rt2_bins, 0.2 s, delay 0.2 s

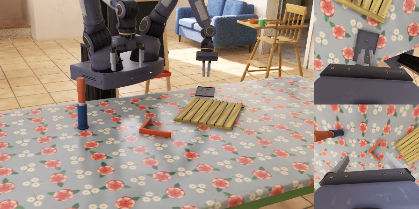R 433 -372 1022, 0 0 -100, 34 94 0, 110. L 417 230 855, 18 -25 -95, -79 -61 1, 12. Base. Camera 1514 -1470 1446, -60 72 -36, 76 65 2

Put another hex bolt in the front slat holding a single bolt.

0 128 128 128 128 128 128 0 125 126 116 95 109 121 218 128 128 128
